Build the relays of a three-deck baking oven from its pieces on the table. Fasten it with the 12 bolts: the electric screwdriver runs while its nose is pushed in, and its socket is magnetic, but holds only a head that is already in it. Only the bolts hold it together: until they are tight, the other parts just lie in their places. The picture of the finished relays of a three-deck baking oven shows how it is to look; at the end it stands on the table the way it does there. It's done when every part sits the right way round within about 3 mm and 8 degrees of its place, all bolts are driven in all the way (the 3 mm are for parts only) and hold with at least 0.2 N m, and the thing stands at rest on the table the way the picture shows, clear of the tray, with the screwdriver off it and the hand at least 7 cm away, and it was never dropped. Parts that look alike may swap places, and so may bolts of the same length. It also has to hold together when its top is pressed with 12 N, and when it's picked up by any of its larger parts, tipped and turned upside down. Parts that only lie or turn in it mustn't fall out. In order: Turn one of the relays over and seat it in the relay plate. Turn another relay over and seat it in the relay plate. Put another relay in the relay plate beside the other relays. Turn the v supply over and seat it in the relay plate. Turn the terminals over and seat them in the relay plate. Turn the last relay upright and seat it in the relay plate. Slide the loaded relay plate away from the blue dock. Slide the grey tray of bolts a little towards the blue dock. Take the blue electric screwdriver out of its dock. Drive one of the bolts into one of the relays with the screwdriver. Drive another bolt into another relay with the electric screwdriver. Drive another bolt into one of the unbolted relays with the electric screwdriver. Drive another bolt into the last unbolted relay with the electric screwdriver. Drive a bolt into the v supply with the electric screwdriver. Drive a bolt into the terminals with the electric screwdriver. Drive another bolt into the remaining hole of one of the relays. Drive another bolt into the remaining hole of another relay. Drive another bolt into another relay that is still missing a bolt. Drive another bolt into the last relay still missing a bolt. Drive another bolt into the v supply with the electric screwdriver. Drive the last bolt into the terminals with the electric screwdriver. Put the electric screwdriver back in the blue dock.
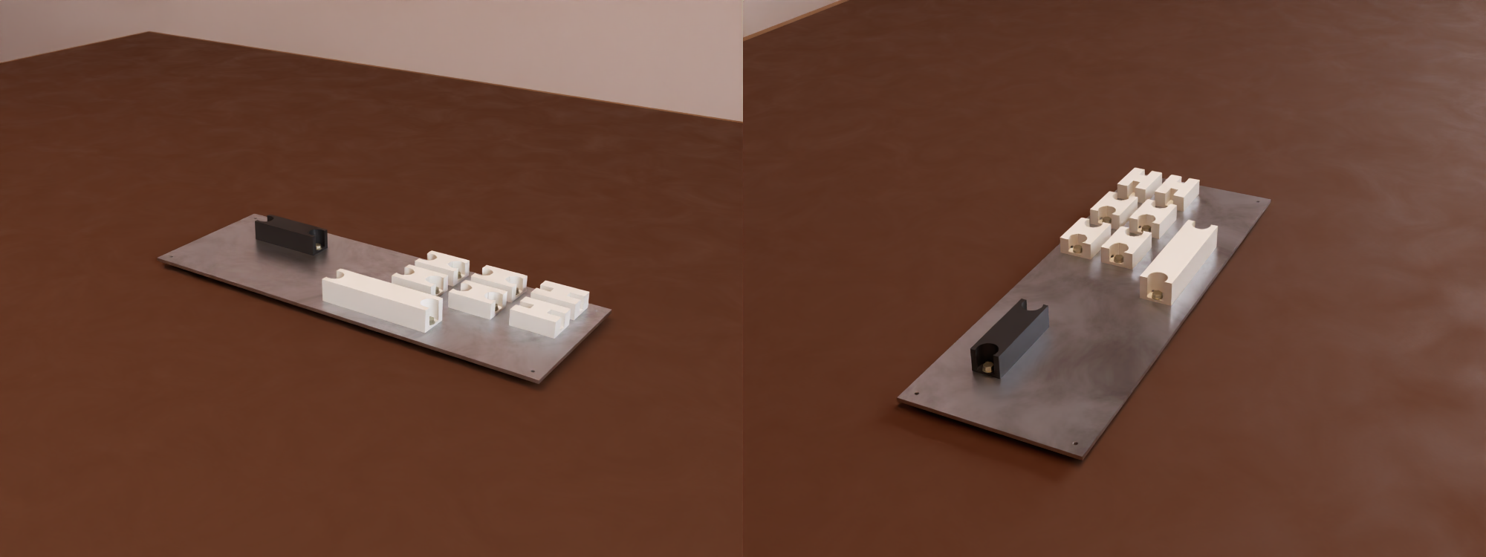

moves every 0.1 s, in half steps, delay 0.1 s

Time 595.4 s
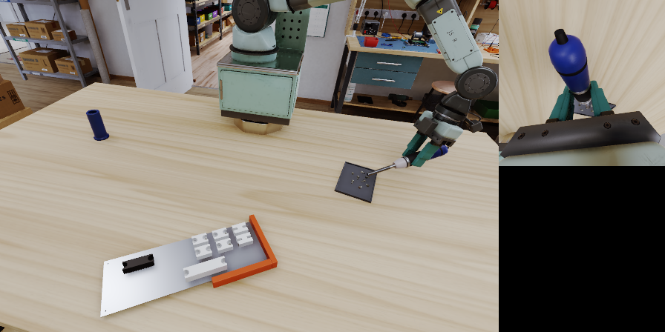C538 R619607398473596496516500401033e587500443

R495508491500492500500
R497510495
R498510499500498500500
R496510499
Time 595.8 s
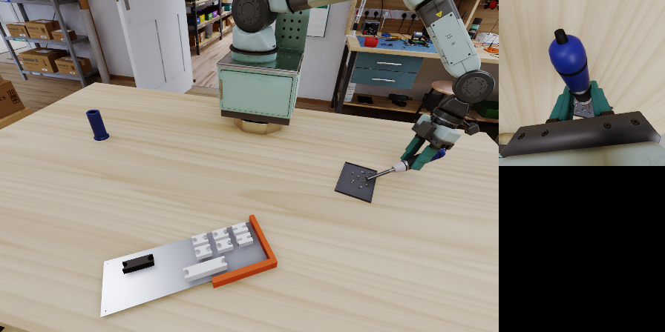C538 R618610397473596495520500402033e587501442

R496506499
R498504501
R498502501
R496502501
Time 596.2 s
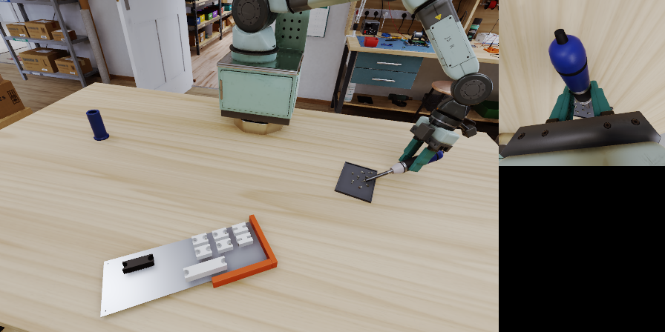C538 R617611397472596494521500402033e587502442

R498502499
R498502499
R495502497
R493502496
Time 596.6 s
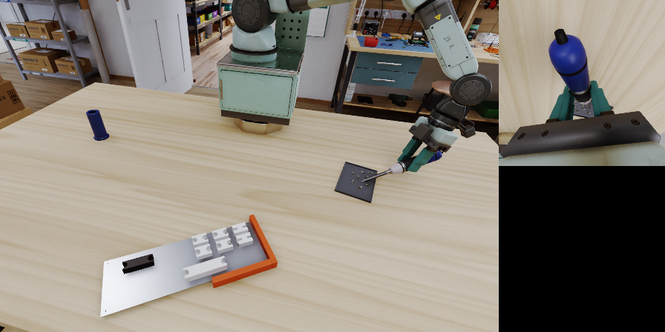C538 R616611397472596494521500402033e587502442

R490502494
R490502492
R490500492
R492500492
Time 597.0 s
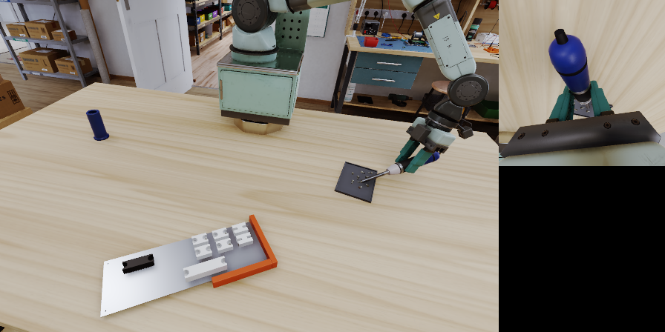C538 R614611395472596494521500402033e586501441

R492502492
R490502492
R490502494
R490500494
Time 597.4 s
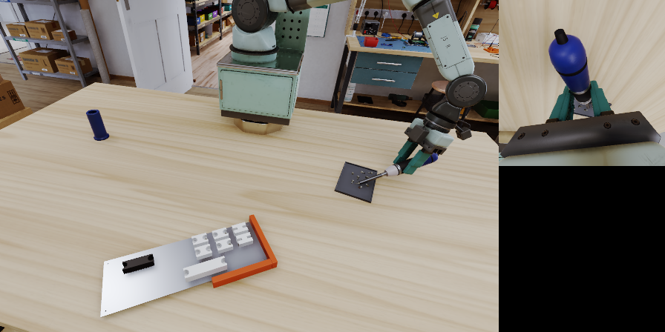C538 R611611394472596494521500402033e586500440

R490502494
R490502494
R491502496
R491500496
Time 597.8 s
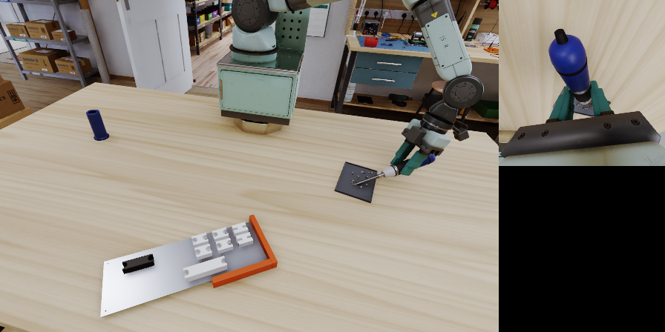C538 R609611392472596494521500402033e585499439

R488500495
R488500495
R490502494
R490502494e490494486
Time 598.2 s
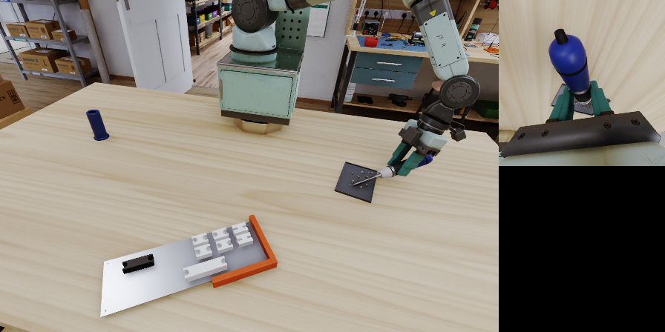C538 R606611391472596494521500402033e584497439

R490502494
R491500496
R489502497
R488502495
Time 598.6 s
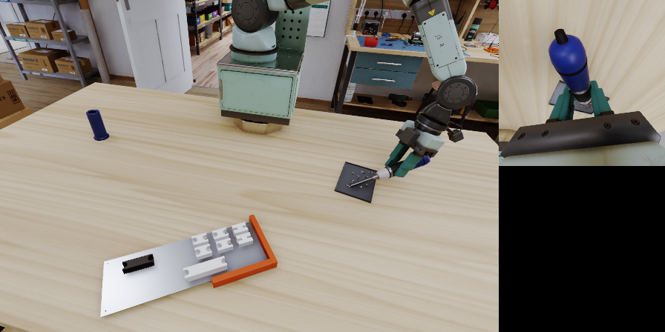C538 R604611390472596494521500402033e583496437

R490500494
R488500495
R488502495
R489502497
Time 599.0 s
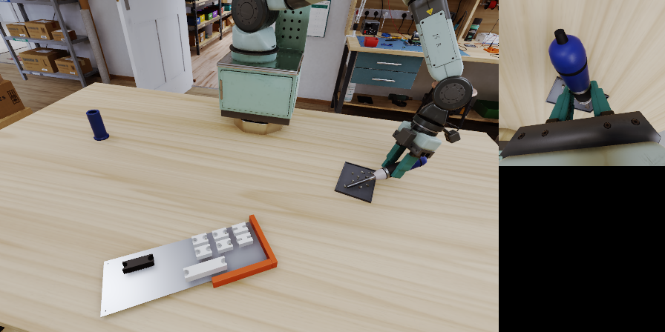C538 R601611389472596494521500402033e582495436

R491502496
R490500494
R490500494
R489502497
